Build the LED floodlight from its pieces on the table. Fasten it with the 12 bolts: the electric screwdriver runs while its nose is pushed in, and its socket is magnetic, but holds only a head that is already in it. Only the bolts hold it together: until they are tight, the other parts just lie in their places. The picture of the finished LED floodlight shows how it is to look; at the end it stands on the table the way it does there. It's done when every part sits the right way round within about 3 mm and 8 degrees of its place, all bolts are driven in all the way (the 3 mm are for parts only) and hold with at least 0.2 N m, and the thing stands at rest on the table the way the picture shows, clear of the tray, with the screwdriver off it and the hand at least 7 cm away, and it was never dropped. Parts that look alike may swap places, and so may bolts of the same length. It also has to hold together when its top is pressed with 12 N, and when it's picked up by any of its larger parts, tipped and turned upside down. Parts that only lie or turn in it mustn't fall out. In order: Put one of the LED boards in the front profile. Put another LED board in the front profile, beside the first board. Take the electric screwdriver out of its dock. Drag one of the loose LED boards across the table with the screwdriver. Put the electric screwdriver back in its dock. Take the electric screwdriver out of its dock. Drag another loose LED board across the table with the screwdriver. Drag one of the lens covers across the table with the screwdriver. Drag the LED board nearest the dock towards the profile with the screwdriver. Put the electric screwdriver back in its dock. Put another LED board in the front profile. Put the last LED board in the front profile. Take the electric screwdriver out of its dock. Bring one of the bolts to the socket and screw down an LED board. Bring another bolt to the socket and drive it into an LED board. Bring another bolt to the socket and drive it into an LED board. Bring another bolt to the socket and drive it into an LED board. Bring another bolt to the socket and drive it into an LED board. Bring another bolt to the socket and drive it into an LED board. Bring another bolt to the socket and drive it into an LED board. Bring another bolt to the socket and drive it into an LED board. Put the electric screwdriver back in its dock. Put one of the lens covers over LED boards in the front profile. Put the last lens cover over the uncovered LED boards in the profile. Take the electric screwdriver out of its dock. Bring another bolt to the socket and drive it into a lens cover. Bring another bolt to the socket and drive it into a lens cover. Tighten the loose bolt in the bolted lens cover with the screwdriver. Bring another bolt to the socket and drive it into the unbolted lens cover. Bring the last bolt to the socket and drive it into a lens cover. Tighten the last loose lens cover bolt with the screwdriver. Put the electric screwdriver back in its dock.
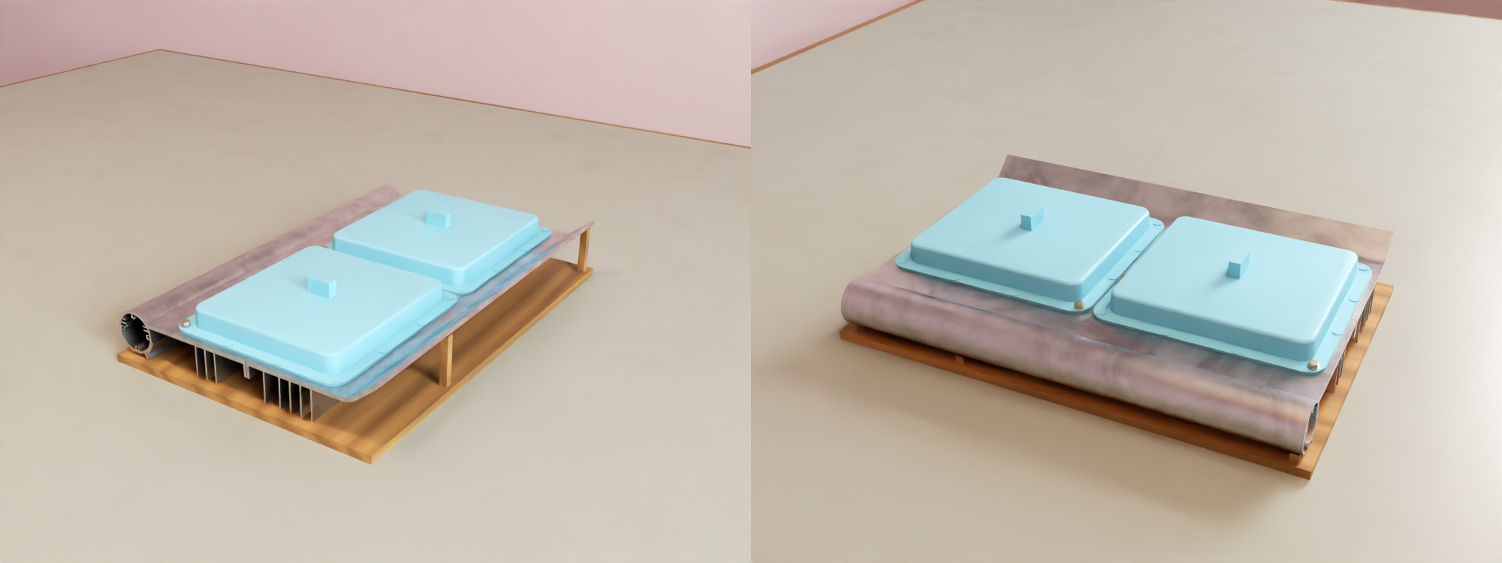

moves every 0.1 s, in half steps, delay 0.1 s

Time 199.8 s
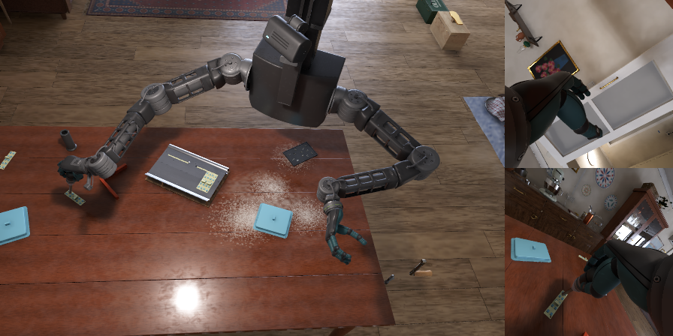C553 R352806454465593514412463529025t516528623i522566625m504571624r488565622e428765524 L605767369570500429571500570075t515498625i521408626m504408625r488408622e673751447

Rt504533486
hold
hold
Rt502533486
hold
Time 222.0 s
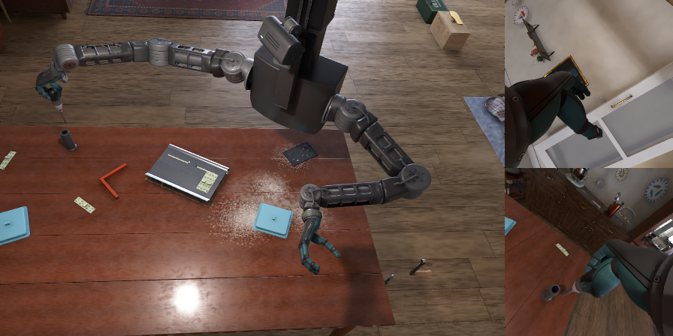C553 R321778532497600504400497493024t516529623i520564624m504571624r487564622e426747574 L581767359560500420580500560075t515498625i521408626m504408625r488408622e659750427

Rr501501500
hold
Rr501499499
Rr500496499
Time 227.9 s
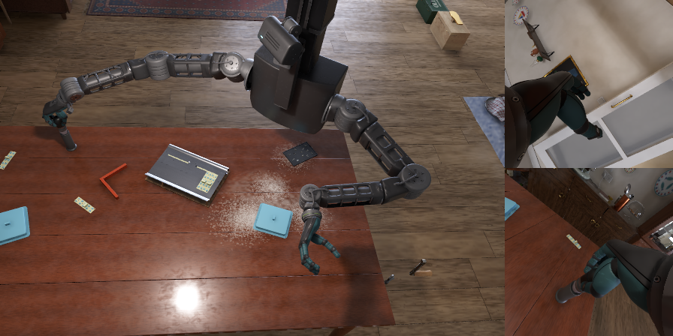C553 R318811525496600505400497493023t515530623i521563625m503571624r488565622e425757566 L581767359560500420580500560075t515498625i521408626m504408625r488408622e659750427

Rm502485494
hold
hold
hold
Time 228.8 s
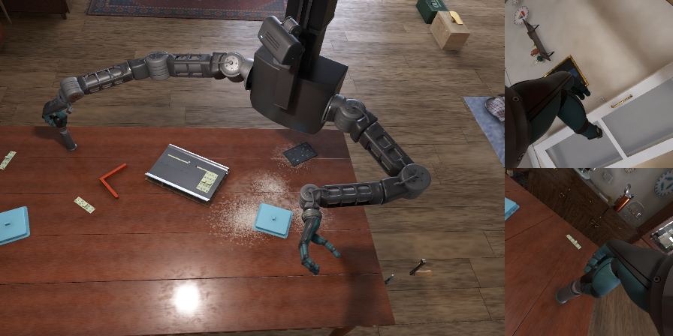C553 R318811525496600505400497493028t516526624i521565625m504573624r487566622e425757566 L581767359560500420580500560075t515498625i521408626m504408625r488408622e659750427

Ri500509500r500509499
Ri500506500m500501500r500506500
R500502500t500498501m500495501
Rt500487501i500513501m500508501r500513500
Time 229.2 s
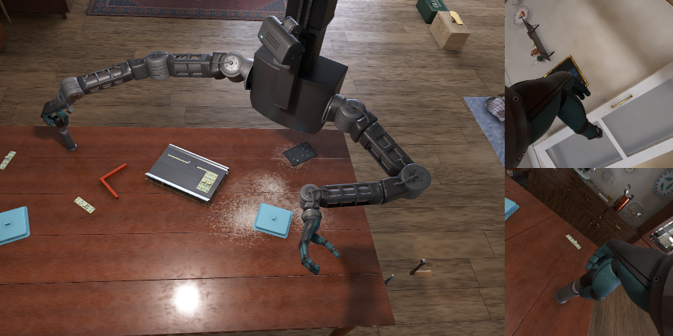C553 R318811525496600505400496493042t515519624i521575625m504577625r488576622e425757566 L581767359560500420580500560075t515498625i521408626m504408625r488408622e659750427

Ri500513500
hold
hold
hold
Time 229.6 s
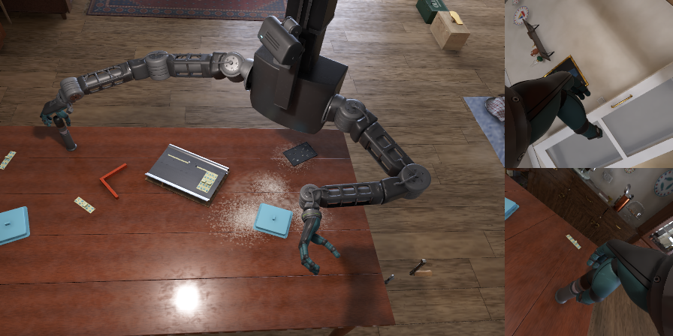C553 R318811525496600505400496493065t515507625i521587625m504587626r488588622e425757566 L581767359560500420580500560075t515498625i521408626m504408625r488408622e659750427

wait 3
R500490504
R500472509
R499454512
R499442510
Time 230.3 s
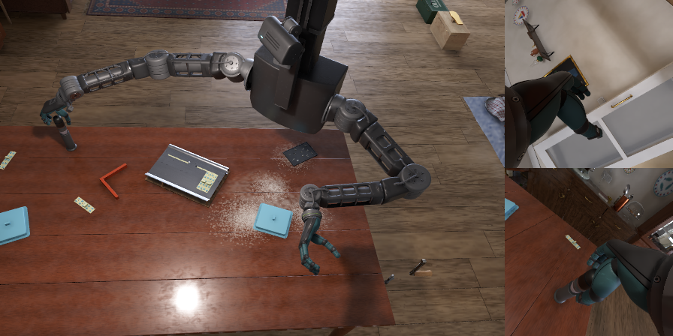C553 R318807526496600505400496493066t515507625i521587625m504587626r488588621e425755568 L581767359560500420580500560075t515498625i521408626m504408625r488408622e659750427

R498438505
R500436500
R501440497
R499448498
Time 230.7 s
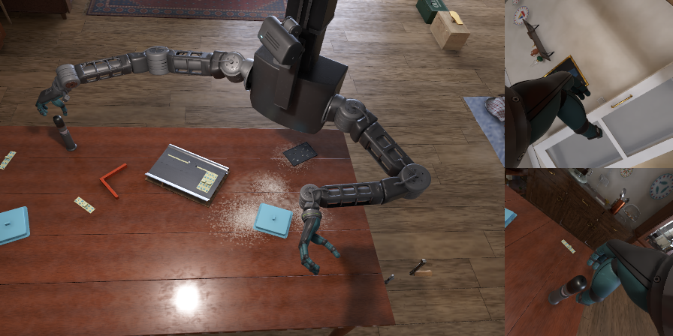C553 R318794527496600505400496493066t515507625i521587625m504587626r488588621e425752568 L581767359560500420580500560075t515498625i521408626m504408625r488408622e659750427

R500464500
R500484500
R500496500
hold
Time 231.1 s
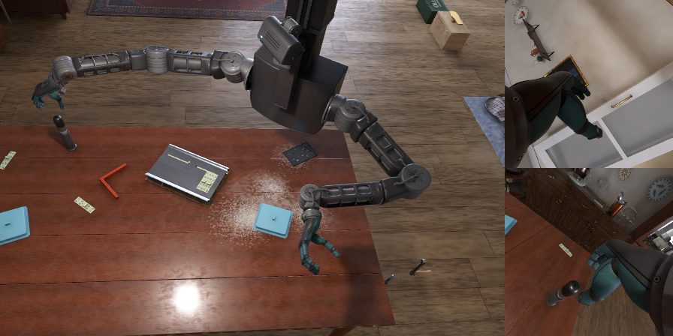C553 R318787527496600505400496493066t515507625i521587625m504587626r488588621e425751567 L581767359560500420580500560075t515498625i521408626m504408625r488408622e659750427

hold
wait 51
R500506500
R499522503498502496500
R500540504495502496500
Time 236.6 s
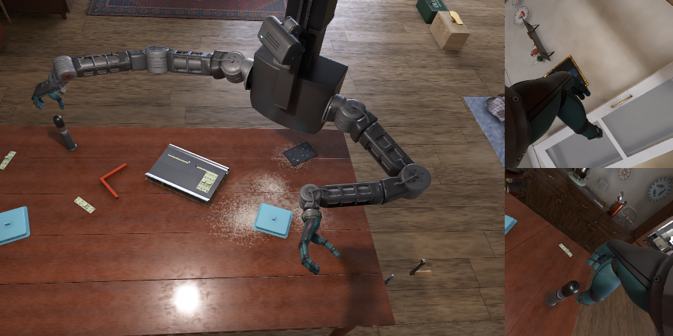C553 R318788527496600505400496493066t515507625i521587625m504587626r488588621e425751567 L581767359560500420580500560075t515498625i521408626m504408625r488408622e659750427

R499554503495500496500
R499560503496500497500
R500556500
R501550502t500501500i500499500m500499500r500499500
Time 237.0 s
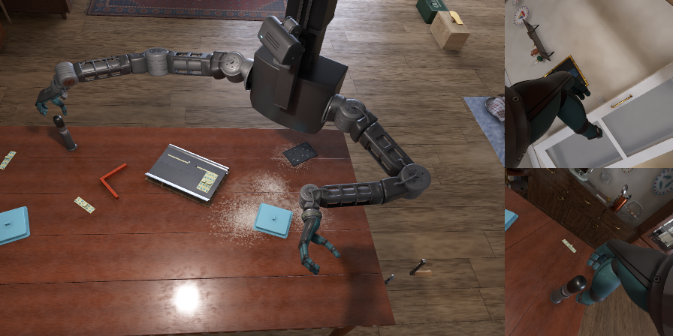C553 R318800528499600502400499494066t515507625i521587625m504587626r488588621e425754567 L581767359560500420580500560075t515498625i521408626m504408625r488408622e659750427

R499542503
R498534501t500502500i500498501r500498500
R500530500t500507500i499495501m500498500
R500526500t500513499i499492500m500496499
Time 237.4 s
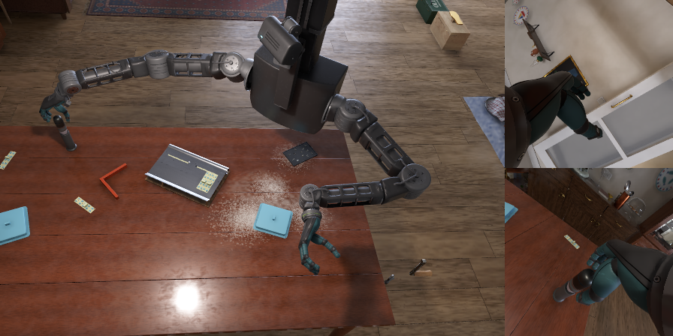C553 R318808528499600501400499494063t515508625i521586626m504586626r488586621e425757566 L581767359560500420580500560075t515498625i521408626m504408625r488408622e659750427

Rt500499500i500500499m500500499
Rm500501500
Rt500502500i500496500m500497500r500496500
Rt500504500i500494501r500495500
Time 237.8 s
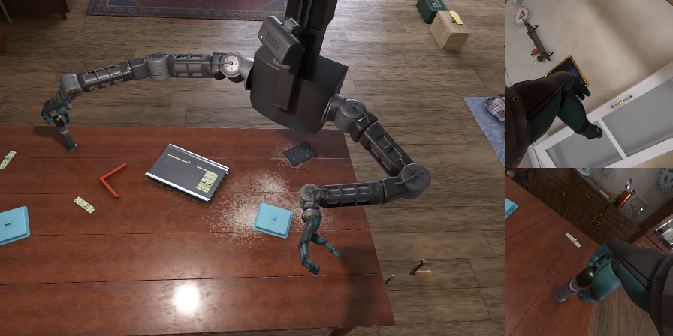C553 R318811528499600501400499494059t515510625i521584625m504585625r488586622e426758566 L581767359560500420580500560075t515498625i521408626m504408625r488408622e659750427

Rt500504500i500495500m500495500r500495500
Rt500504500i500496500m500496501r500495500
Rm500496501r500495500
Rm500499500
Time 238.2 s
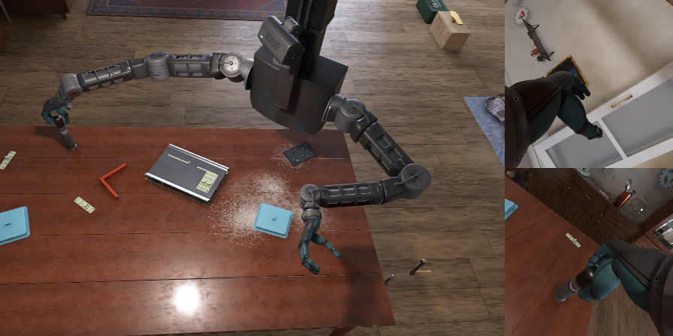C553 R318811528499600501400499494047t516516625i521577625m504579625r488580622e426758566 L581767359560500420580500560075t515498625i521408626m504408625r488408622e659750427

Rt500512498i500492499m500496499r500493500
Rt501523494i500486497m500493498
Rt503534488i500479494m500488497r500494500
Rt504533487i499477493m500490497
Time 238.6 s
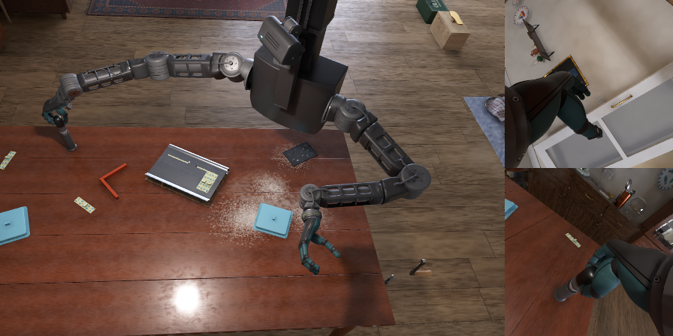C553 R318811528499600501400499494030t515527623i521572625m504572624r488571622e426758566 L581767359560500420580500560075t515498625i521408626m504408625r488408622e659750427

Rt504532487i499474492m500490498r500496500
Rt504533487i498473492r500496500
Rm500490497
Rt504534486
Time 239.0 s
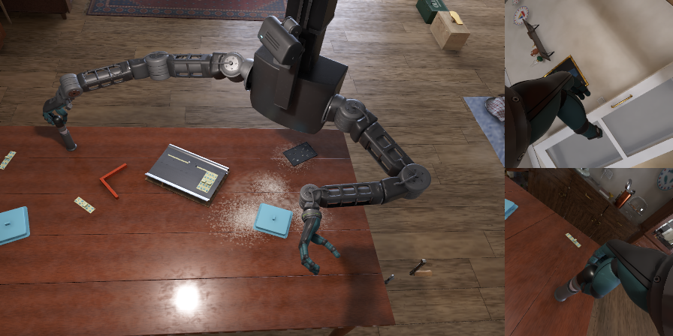C553 R318811528499600501400499494028t515528623i522571625m504570625r488567622e426758566 L581767359560500420580500560075t515498625i521408626m504408625r488408622e659750427

Ri500474491
hold
hold
hold
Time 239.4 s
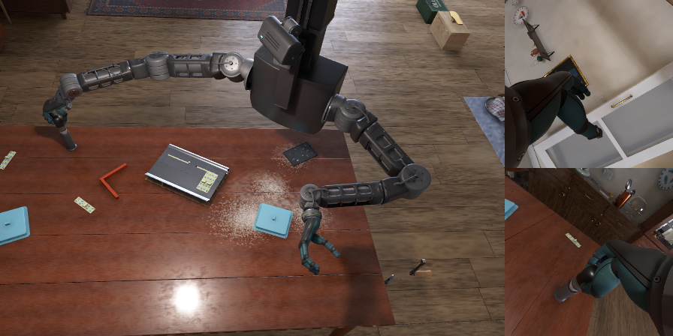C553 R318811528499600501400499494028t515528623i522571626m503570624r488566622e426758566 L581767359560500420580500560075t515498625i521408626m504408625r488408622e659750427

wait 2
Ri498474491
hold
R500494500
R500484500t505534486
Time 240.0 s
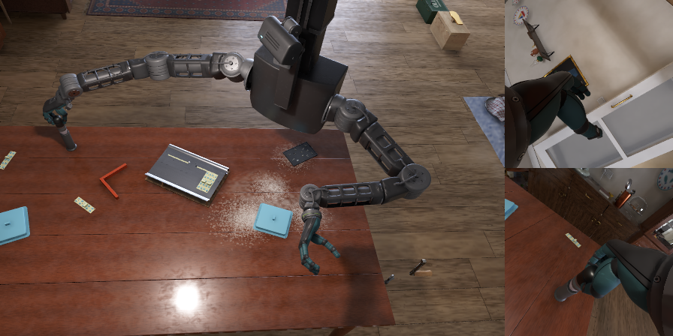C553 R318811528499600501400499494028t515528623i521571626m503570624r488566622e426757566 L581767359560500420580500560075t515498625i521408626m504408625r488408622e659750427

R498468501m501491497
R498452501
R498436501
R500424500
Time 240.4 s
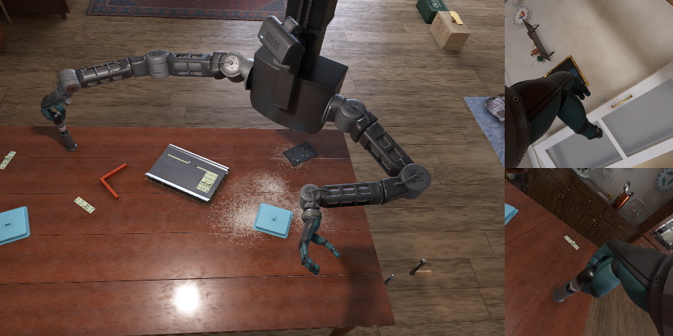C553 R318804528499600501400499494028t516528624i520571626m503570624r488566622e425756567 L581767359560500420580500560075t515498625i521408626m504408625r488408622e659750427

R500418500
R499416498
R499422498
R499434498t503534486
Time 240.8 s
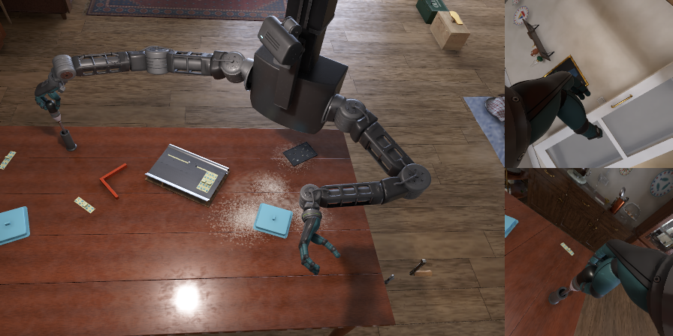C553 R318784528499600501400499494028t516528624i520571626m503570624r488566622e425750566 L581767359560500420580500560075t515498625i521408626m504408625r488408622e659750427

R500454500
hold
hold
R500498500
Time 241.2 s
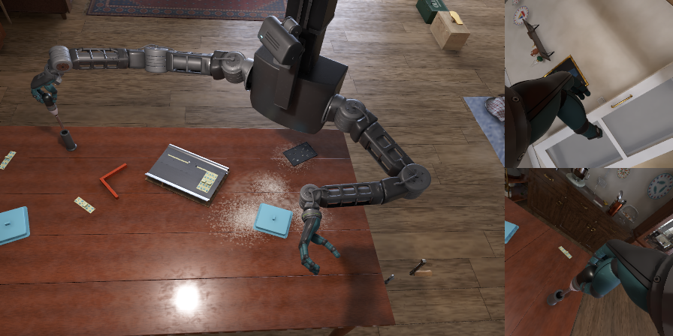C553 R318779528499600501400499494028t516528624i521571626m503570624r488566622e424749564 L581767359560500420580500560075t515498625i521408626m504408625r488408622e659750427

Re499492503
hold
hold
hold
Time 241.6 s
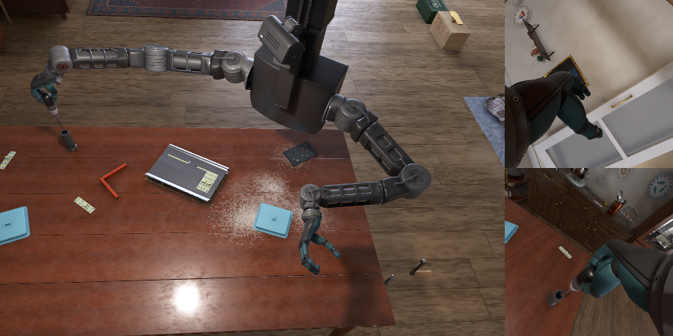C553 R318779528499600502400499494028t516528624i521571626m503570624r488566622e424748565 L581767359560500420580500560075t515498625i521408626m504408625r488408622e659750427

hold
Rm501491497
hold
Rt503533486
hold
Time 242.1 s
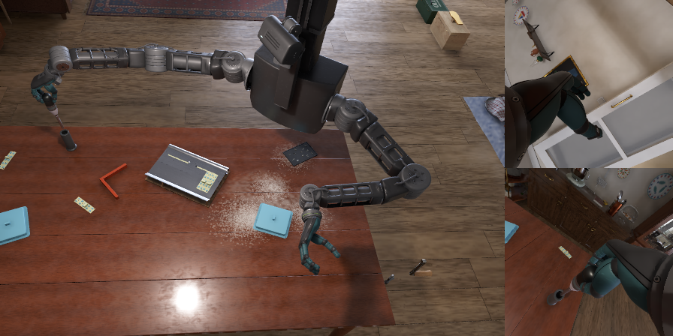C553 R318779528499600501400499494028t516528623i521571626m504570624r488566622e424748565 L581767359560500420580500560075t515498625i521408626m504408625r488408622e659750427

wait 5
Rt502533486
hold
hold
Rt504533486
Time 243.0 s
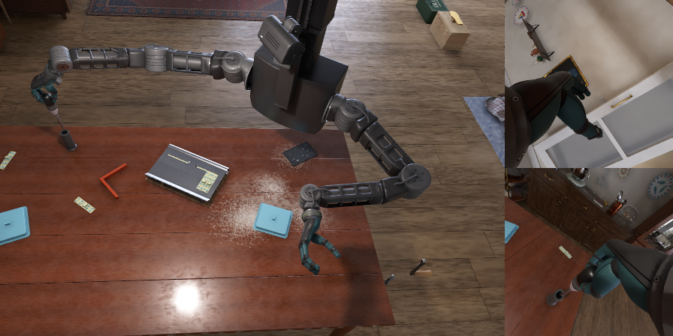C553 R318779528499600501400499494028t514528623i521571626m504570624r488566622e424748565 L581767359560500420580500560075t515498625i521408626m504408625r488408622e659750427

hold
hold
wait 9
Rt505533486
hold
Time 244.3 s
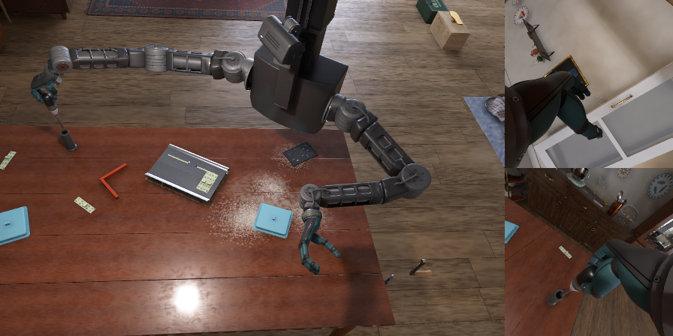C553 R318779528499600501400499494028t515528623i521571626m504570624r488566622e424748565 L581767359560500420580500560075t515498625i521408626m504408625r488408622e659750427

hold
Ri499473490
hold
hold
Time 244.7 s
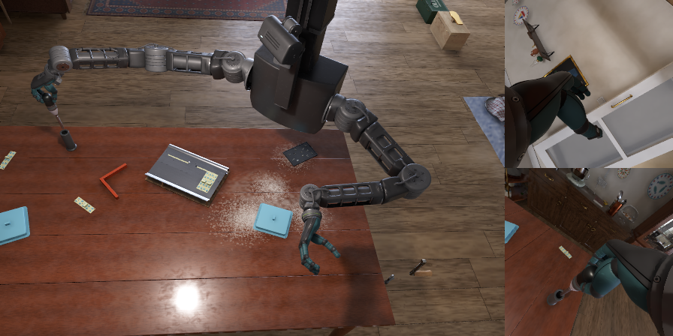C553 R318779528499600501400499494028t516527624i519571625m504570624r488566622e424748565 L581767359560500420580500560075t515498625i521408626m504408625r488408622e659750427

Rt503533486
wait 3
Rt502533486
hold
hold
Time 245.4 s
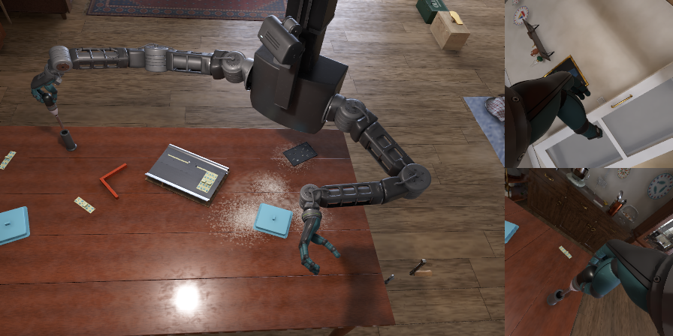C553 R318779528499600501400499494028t516527624i519571625m504569624r488566622e424748565 L581767359560500420580500560075t515498625i521408626m504408625r488408622e659750427

hold
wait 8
Rt502533487
hold
hold
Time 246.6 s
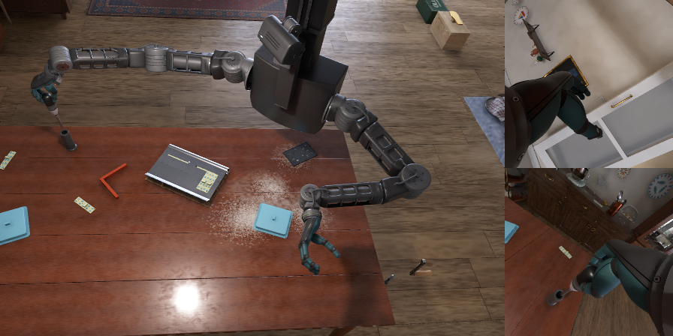C553 R318779528499600501400499494028t515527624i519571625m504569624r488566622e424748565 L581767359560500420580500560075t515498625i521408626m504408625r488408622e659750427

Rt503534486i501474491
hold
hold
hold
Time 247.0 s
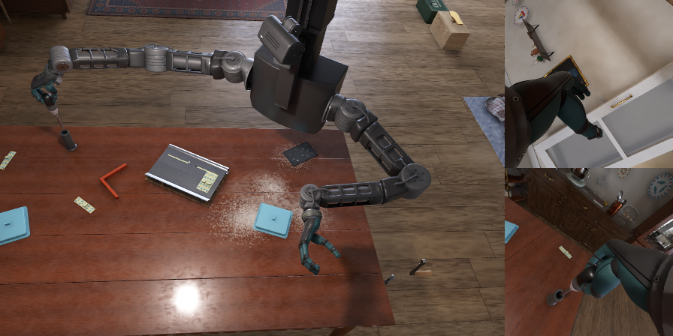C553 R318779528499600501400499494028t513527624i521570625m504570624r488566622e424748565 L581767359560500420580500560075t515498625i521408626m504408625r488408622e659750427

hold
Rt505534486
Rt506534486
hold
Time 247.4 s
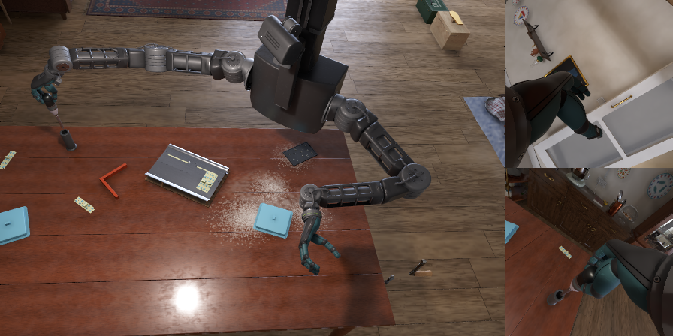C553 R318779528499600501400499494028t513527624i522570625m504570624r488566622e424748565 L581767359560500420580500560075t515498625i521408626m504408625r488408622e659750427

hold
hold
hold
Rt506534486
hold
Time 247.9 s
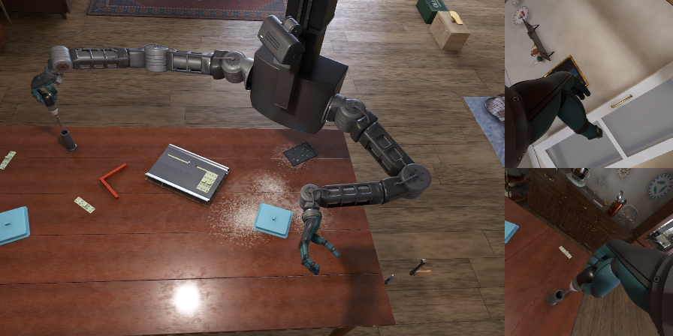C553 R318779528499600501400499494028t514527624i522570625m504570624r488566622e424748565 L581767359560500420580500560075t515498625i521408626m504408625r488408622e659750427

hold
hold
hold
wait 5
Rt506534486
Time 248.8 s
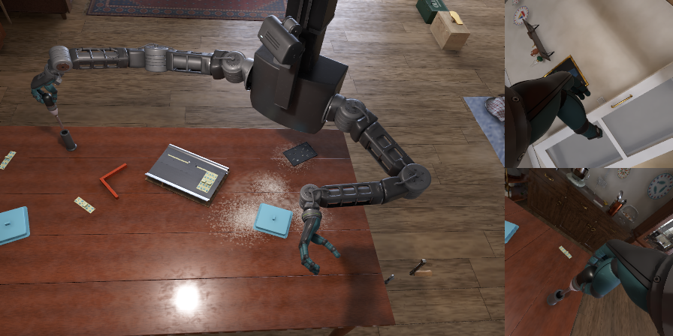C553 R318779528499600501400499494028t515527624i522570625m504570624r488566622e424748565 L581767359560500420580500560075t515498625i521408626m504408625r488408622e659750427

hold
hold
Rt504534486
hold
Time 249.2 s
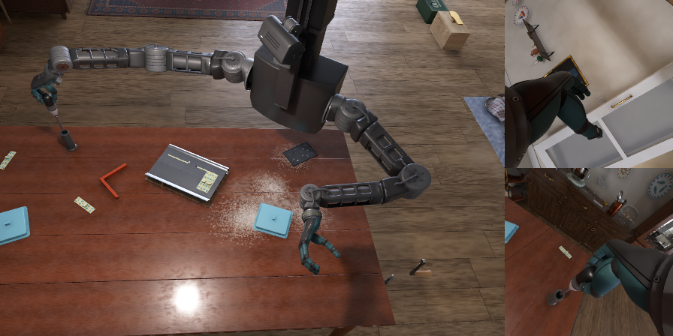C553 R318779528499600501400499494028t517527624i522570625m504569624r488566622e424748565 L581767359560500420580500560075t515498625i521408626m504408625r488408622e659750427

hold
hold
Rt503534486
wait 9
Rt503534486
hold
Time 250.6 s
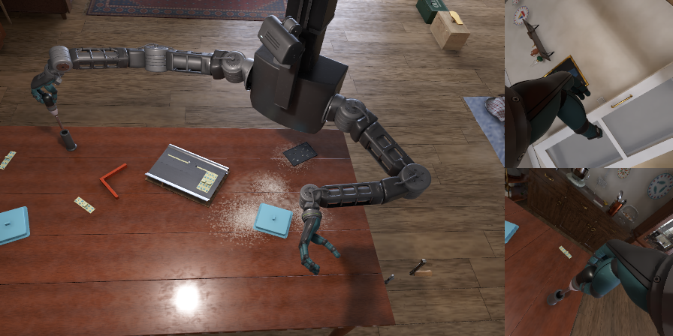C553 R318779528499600501400499494028t516527624i522570625m504569624r488566622e424748565 L581767359560500420580500560075t515498625i521408626m504408625r488408622e659750427

hold
R496490497500500504500
R493476490499502514500
R487464484501502527500
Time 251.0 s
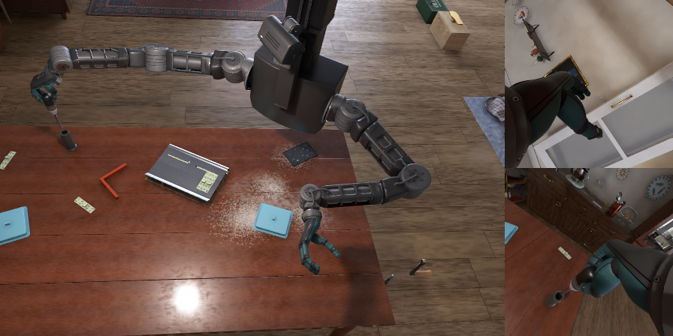C553 R317777527495600501400495495028t516527624i522570625m504569624r488566622e425748566 L581767359560500420580500560075t515498625i521408626m504408625r488408622e659750427

R483454477501502536500
R481452474499504539500
R480454472499504539500
R479460473500504541500
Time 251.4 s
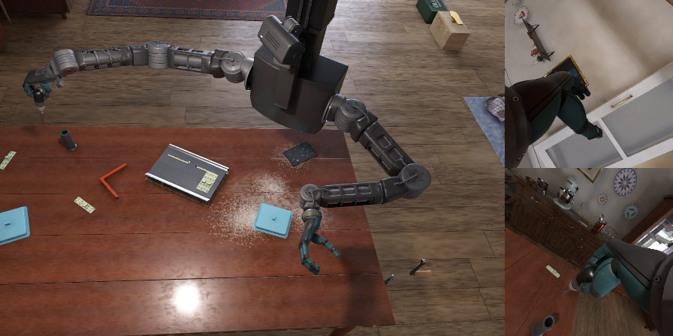C553 R312767522468595502405468497028t516527624i522570625m504569624r488566622e425748571 L581767359560500420580500560075t515498625i521408626m504408625r488408622e659750427

R478464471500504541500
R476468472500502541500
R473472471500502541500
R470476473500504541500
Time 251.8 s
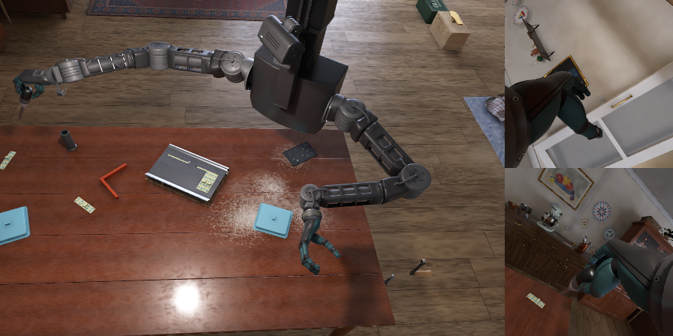C553 R306760516441580503420441499028t516527624i522570625m504569624r488566622e425750571 L581767359560500420580500560075t515498625i521408626m504408625r488408622e659750427

R467480472500504541500
R462484473501504543500
R459488470501504543500
R462490473499502537500
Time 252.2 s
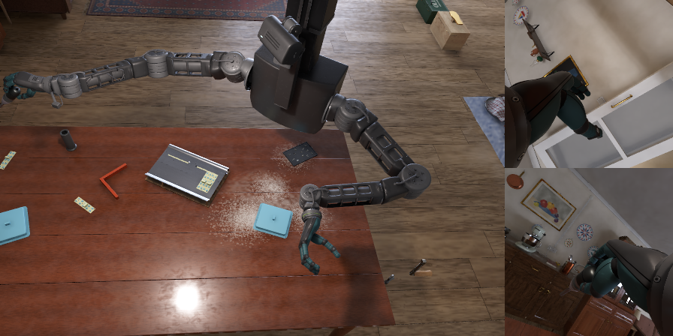C553 R299756511422562505438421501028t516527624i522570625m504569624r488566622e425754564 L581767359560500420580500560075t515498625i521408626m504408625r488408622e659750427

R471492479498502530500
R481494490500502521500
hold
hold
